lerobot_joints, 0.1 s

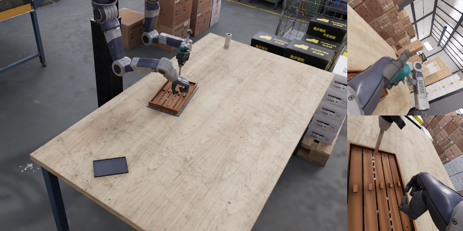R joints 7 28 -5 80 35 -89 -58, 527 -127 65, 0 0 -100, 48 88 0, 4, tips 18 33 106, 18 61 108, 6 44 75, -10 40 66, -21 39 60. L joints 35 1 -40 95 97 -64 11, 417 -31 236, -27 -94 20, -96 29 3, 0, tips 65 -96 78, 21 -45 88, 5 -38 81, -11 -36 76, -30 -55 79. Torso joints 576. Base. Camera 1277 -1450 1115, -40 68 -62, 83 55 7
{"right_j1.pos": 6.7, "right_j2.pos": 28.2, "right_j3.pos": -5.0, "right_j4.pos": 79.7, "right_j5.pos": 34.9, "right_j6.pos": -89.0, "right_j7.pos": -58.1, "right_grip.pos": 4, "right_thumb_x.pos": 17.5, "right_thumb_y.pos": 33.5, "right_thumb_z.pos": 106.3, "right_index_x.pos": 18.3, "right_index_y.pos": 60.8, "right_index_z.pos": 107.9, "right_middle_x.pos": 6.3, "right_middle_y.pos": 43.7, "right_middle_z.pos": 74.6, "right_ring_x.pos": -9.6, "right_ring_y.pos": 40.0, "right_ring_z.pos": 66.3, "right_little_x.pos": -21.2, "right_little_y.pos": 39.1, "right_little_z.pos": 59.6, "left_j1.pos": 35.3, "left_j2.pos": 1.3, "left_j3.pos": -39.5, "left_j4.pos": 94.7, "left_j5.pos": 97.2, "left_j6.pos": -64.2, "left_j7.pos": 10.9, "left_grip.pos": 0, "left_thumb_x.pos": 65.2, "left_thumb_y.pos": -96.1, "left_thumb_z.pos": 78.3, "left_index_x.pos": 21.2, "left_index_y.pos": -45.2, "left_index_z.pos": 88.2, "left_middle_x.pos": 4.6, "left_middle_y.pos": -38.4, "left_middle_z.pos": 81.5, "left_ring_x.pos": -11.3, "left_ring_y.pos": -36.4, "left_ring_z.pos": 76.0, "left_little_x.pos": -30.3, "left_little_y.pos": -55.3, "left_little_z.pos": 79.4, "t1.pos": 575.8, "forward.pos": 0.0, "left.pos": 0.0, "turn_left.pos": 0.0}

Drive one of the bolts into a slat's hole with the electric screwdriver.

{"right_j1.pos": 6.7, "right_j2.pos": 28.2, "right_j3.pos": -5.0, "right_j4.pos": 79.7, "right_j5.pos": 34.9, "right_j6.pos": -89.0, "right_j7.pos": -58.1, "right_grip.pos": 4, "right_thumb_x.pos": 17.2, "right_thumb_y.pos": 33.8, "right_thumb_z.pos": 106.4, "right_index_x.pos": 18.1, "right_index_y.pos": 60.0, "right_index_z.pos": 107.7, "right_middle_x.pos": 6.3, "right_middle_y.pos": 43.8, "right_middle_z.pos": 74.7, "right_ring_x.pos": -9.6, "right_ring_y.pos": 40.0, "right_ring_z.pos": 66.4, "right_little_x.pos": -21.1, "right_little_y.pos": 39.1, "right_little_z.pos": 60.4, "left_j1.pos": 35.2, "left_j2.pos": 1.4, "left_j3.pos": -39.6, "left_j4.pos": 94.6, "left_j5.pos": 96.9, "left_j6.pos": -64.2, "left_j7.pos": 10.4, "left_grip.pos": 0, "left_thumb_x.pos": 64.7, "left_thumb_y.pos": -95.4, "left_thumb_z.pos": 79.7, "left_index_x.pos": 21.2, "left_index_y.pos": -44.7, "left_index_z.pos": 82.5, "left_middle_x.pos": 4.7, "left_middle_y.pos": -39.7, "left_middle_z.pos": 76.6, "left_ring_x.pos": -11.3, "left_ring_y.pos": -35.9, "left_ring_z.pos": 73.7, "left_little_x.pos": -30.2, "left_little_y.pos": -56.0, "left_little_z.pos": 79.2, "t1.pos": 575.9, "forward.pos": 0.1, "left.pos": -0.2, "turn_left.pos": 0.0}
